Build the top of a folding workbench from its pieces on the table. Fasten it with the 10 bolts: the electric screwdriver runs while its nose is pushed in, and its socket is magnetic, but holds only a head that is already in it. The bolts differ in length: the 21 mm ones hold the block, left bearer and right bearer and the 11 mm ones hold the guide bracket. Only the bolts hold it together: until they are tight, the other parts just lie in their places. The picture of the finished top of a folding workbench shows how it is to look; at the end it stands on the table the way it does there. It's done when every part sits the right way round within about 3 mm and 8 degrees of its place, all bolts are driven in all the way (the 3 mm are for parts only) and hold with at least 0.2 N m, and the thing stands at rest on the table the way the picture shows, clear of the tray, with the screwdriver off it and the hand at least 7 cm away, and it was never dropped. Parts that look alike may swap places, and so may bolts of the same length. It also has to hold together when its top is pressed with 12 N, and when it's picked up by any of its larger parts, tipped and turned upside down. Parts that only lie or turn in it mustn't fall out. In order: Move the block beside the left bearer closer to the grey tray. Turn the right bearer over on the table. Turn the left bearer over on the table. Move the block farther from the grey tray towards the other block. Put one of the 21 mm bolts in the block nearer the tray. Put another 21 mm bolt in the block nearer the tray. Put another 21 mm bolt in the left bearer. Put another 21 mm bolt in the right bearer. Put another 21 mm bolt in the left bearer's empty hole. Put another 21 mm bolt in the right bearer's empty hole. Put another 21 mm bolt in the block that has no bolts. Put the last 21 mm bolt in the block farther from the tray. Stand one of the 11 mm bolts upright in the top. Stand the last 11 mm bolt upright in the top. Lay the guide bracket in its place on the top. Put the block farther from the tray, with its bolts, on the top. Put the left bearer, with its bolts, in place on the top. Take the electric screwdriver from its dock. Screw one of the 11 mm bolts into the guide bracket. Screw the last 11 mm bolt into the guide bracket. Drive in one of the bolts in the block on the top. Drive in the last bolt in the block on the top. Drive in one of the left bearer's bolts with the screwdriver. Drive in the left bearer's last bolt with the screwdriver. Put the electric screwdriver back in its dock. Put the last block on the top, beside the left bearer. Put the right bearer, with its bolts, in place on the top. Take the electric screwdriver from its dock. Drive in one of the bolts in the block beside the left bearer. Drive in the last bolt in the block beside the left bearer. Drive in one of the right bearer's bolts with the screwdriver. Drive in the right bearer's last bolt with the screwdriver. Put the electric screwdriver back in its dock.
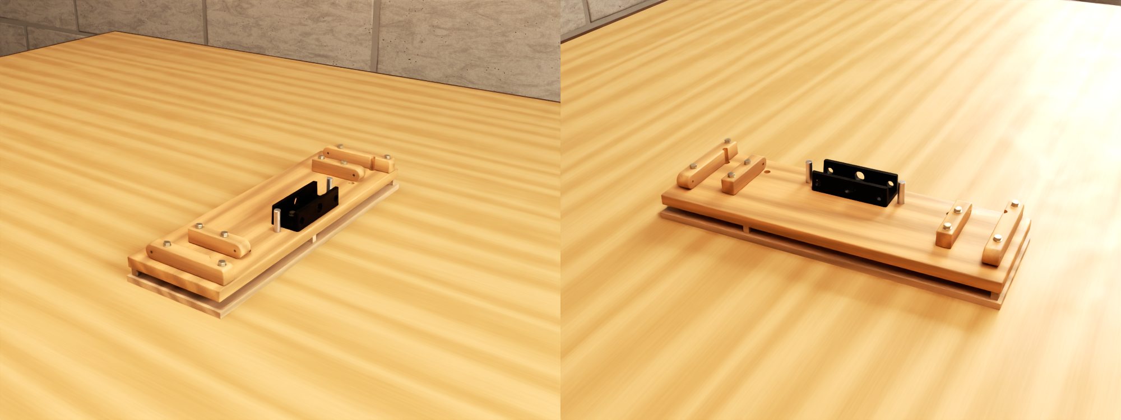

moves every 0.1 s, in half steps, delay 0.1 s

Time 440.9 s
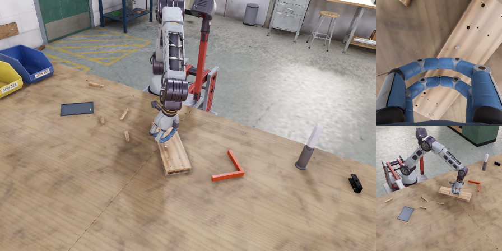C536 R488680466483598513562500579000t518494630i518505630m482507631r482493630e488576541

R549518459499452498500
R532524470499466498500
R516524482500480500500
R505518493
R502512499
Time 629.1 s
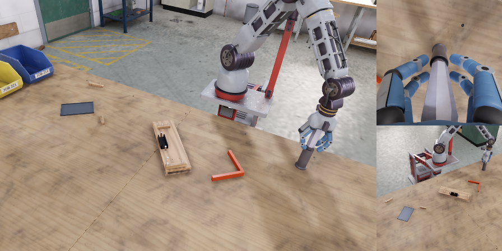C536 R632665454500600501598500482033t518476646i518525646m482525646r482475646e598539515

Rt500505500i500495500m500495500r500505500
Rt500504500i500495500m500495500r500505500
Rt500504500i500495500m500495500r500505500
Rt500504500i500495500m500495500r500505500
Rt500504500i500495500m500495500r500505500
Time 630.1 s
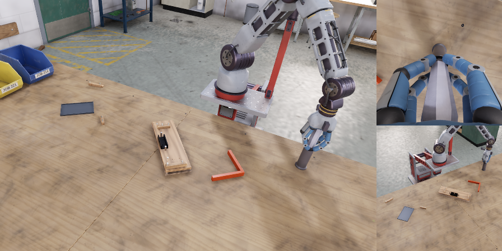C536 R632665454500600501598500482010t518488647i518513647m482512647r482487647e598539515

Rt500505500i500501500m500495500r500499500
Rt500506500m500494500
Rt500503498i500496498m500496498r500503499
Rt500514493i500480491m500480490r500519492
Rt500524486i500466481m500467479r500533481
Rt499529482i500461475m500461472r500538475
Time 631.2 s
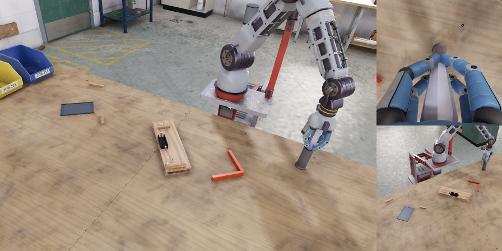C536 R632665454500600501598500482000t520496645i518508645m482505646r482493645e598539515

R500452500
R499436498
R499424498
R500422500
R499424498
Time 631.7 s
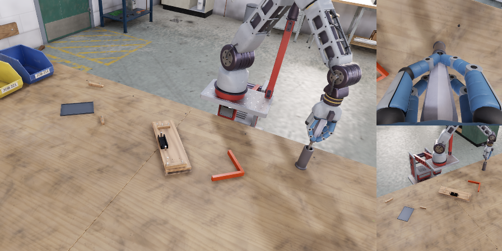C536 R632650454500600501598500482000t520496645i518507645m482505646r482493645e593533523

R497430500
R499446498
R501462502
R503480500
hold
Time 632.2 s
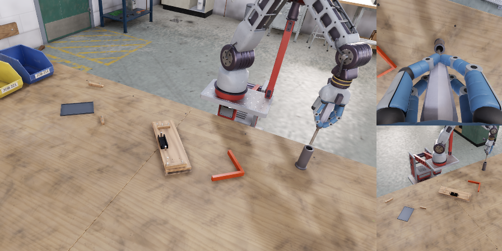C536 R632636454500600501598500482000t520496645i518507645m482505646r482493645e591531528

hold
hold
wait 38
R499498498
R492498499500506500500
R483500501500514500500
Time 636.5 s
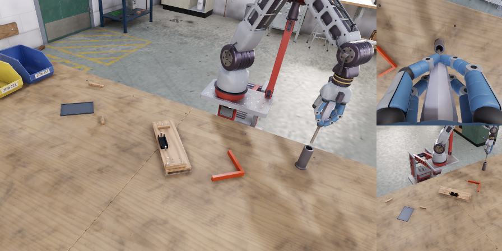C536 R632635454500600501598500481000t520496645i518507645m482505646r482493645e591531528

R469500499500524500500
R455498495500536500500
R441498493500546500500
R435500495500552500500
R429500495500554500500
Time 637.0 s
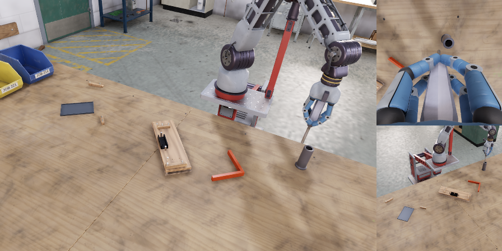C536 R621635453500600501588500453000t520496645i518507645m482505646r482493645e587529529

R429498495500554500500
R427498494500554503500
R428500496500556503500
R429500497500556500500
R432500498500554500500
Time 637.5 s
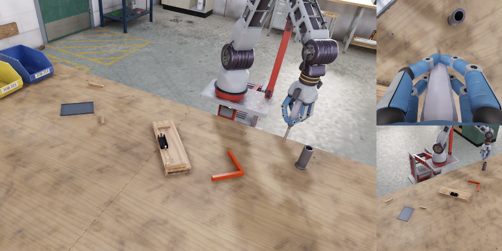C536 R602636452500600500554500416000t520496645i518507645m482505646r482493645e580528532

R431498496500554500500
R429498495500554500500
R428498496500554500500
R429502497500554503500
R429502497500554503500
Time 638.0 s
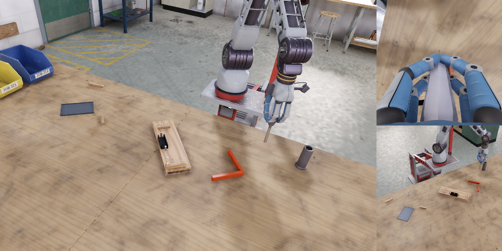C536 R583636451501600500507500400000t520496645i518507645m482505646r482493645e574527533

R428500499501554502500
R428500499500556500500
R431502496500556500500
R432504495500554500500
R432508495500554503500
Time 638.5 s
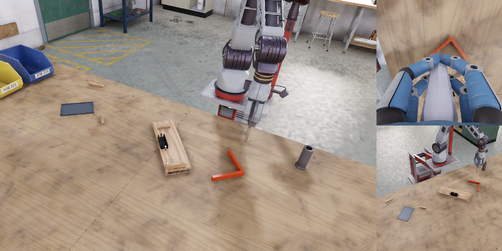C536 R564637451501600500458501409000t520496645i518507645m482505646r482493645e568527533

R434510494500554503500
R437514494500554500500
R435514495500554500500
R433514497500554503500
R431512496500552503500
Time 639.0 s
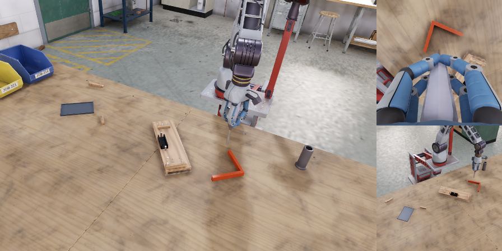C536 R547640450500600500419500441000t520496645i518507645m482505646r482493645e562528530

R428512499500552500500
R428512499500554500500
R432512498498554501500
R435512498500554503500
R432514498501554502500
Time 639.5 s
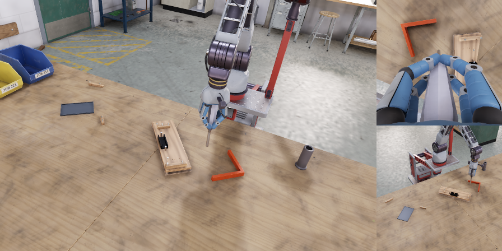C536 R527644450500600500400500491000t520496645i518507645m482505646r482493645e554531525

R429514497500554500500
R430514499500554500500
R432512498498554501500
R435512498501552502500
R435512498501552502500
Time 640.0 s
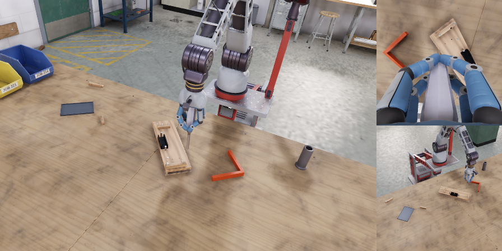C536 R510648449500600500406500535000t520496645i518507645m482505646r482493645e547534521

R438516496501552502500
R445514495498546501500
R457514494498536501500
R472508497500522500500
R486506498501512502500
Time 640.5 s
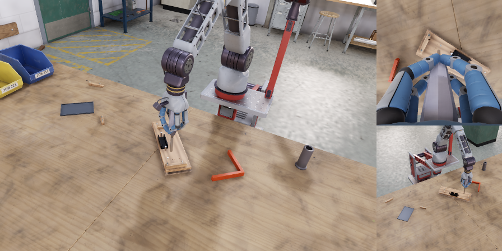C536 R496652448500600501428499569000t520496645i518507645m482505646r482493645e538539517

hold
R497500500
hold
hold
hold
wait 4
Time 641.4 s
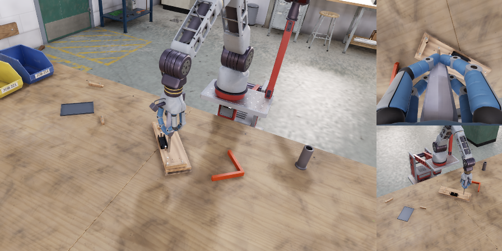C536 R495653448499600501430499571000t520496645i518507645m482505646r482493645e537540516

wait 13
R500504500
R499510498
R498518497
R498522497499500498500
R499522498
R498514501
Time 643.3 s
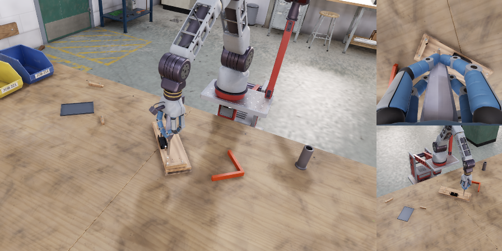C536 R494656448500600501430499571000t520496645i518507645m482505646r482493645e536541514

R501506502
hold
hold
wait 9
R498500501
R497504500
